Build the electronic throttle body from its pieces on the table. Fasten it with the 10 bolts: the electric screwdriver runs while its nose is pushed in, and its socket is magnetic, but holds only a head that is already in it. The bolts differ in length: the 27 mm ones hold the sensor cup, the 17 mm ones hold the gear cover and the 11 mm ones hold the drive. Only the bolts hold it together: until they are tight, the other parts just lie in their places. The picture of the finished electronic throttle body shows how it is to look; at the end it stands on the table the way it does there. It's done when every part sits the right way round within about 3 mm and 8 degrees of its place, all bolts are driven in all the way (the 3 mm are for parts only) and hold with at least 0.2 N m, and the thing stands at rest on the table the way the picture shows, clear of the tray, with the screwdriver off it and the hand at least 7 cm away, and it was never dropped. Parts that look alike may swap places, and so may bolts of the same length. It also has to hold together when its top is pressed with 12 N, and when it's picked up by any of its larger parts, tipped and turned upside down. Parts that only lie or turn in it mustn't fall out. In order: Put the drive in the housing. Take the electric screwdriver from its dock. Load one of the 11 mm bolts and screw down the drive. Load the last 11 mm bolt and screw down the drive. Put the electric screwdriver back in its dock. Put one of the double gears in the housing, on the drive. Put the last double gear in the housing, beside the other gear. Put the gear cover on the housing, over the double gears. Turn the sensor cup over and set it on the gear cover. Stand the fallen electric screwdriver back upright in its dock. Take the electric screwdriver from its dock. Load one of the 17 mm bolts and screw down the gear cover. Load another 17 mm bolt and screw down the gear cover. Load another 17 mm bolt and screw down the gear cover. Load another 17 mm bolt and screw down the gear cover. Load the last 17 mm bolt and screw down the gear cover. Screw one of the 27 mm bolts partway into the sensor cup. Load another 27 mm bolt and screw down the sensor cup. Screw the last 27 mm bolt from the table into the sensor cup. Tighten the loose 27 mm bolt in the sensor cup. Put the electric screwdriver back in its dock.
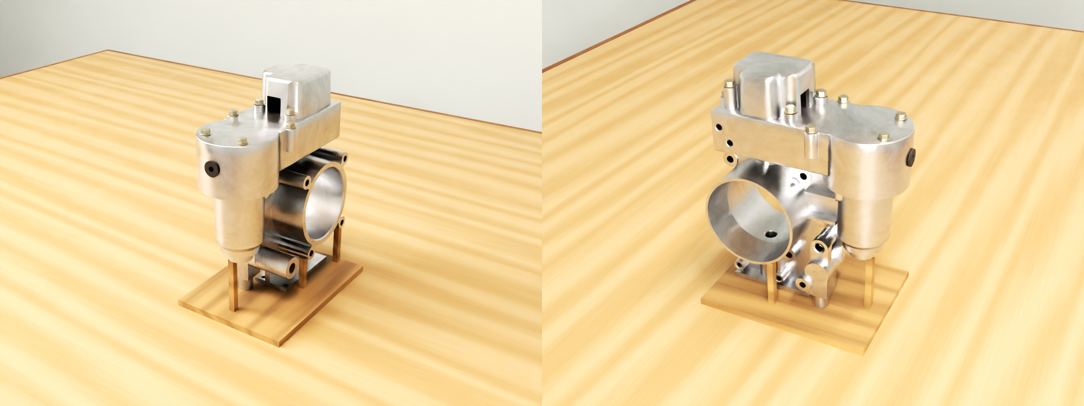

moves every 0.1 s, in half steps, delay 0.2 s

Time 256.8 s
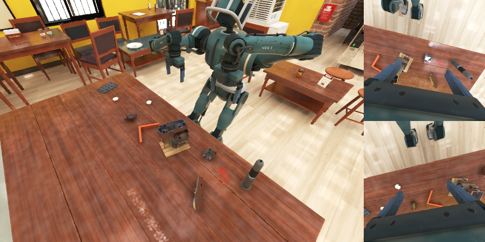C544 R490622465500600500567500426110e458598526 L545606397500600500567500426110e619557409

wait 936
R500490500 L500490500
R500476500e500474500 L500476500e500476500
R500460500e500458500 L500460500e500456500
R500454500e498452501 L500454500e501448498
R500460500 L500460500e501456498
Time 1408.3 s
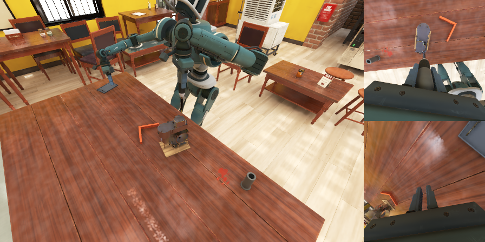C544 R369666513519590461483542589012e405613593 L500598405498600499462500592030e571571405

R418546545527562507500
R428546540523556508500
R441544534519546507500
R457538525512534507500
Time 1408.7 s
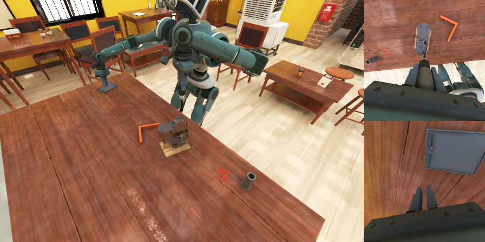C544 R350675523502598478527521594012e403614587 L500600405498600499462500592030e571572405

R473530514507522504500
R487520506505510503500
R494512502
hold
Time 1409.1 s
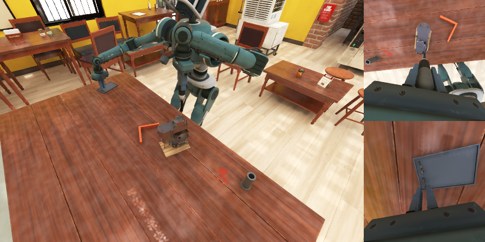C544 R341684529494599489551513585012e402616581 L500600405498600499462500592030e571572405

R500502500500500500500
hold
hold
hold
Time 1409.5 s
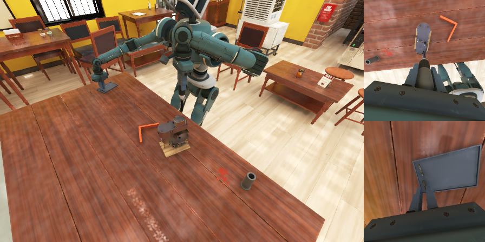C544 R340685529494599490552512585012e402617580 L500600405498600499462500592030e571572405

hold
hold
hold
hold
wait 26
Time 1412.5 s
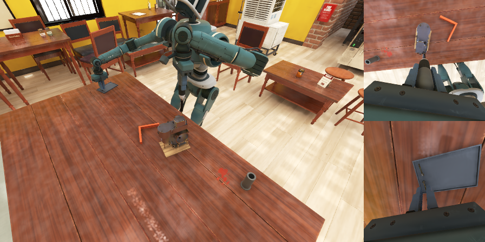C544 R340685529494599490552512585012e402617580 L500600405498600499462500592030e571572405

hold
hold
hold
hold
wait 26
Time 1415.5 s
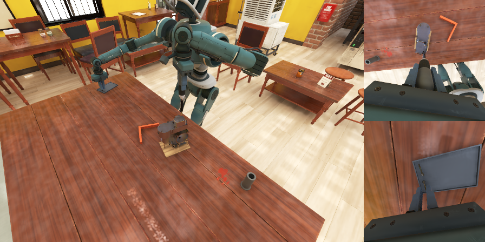C544 R340685529494599490552512585012e402617580 L500600405498600499462500592030e571572405

hold
hold
hold
hold
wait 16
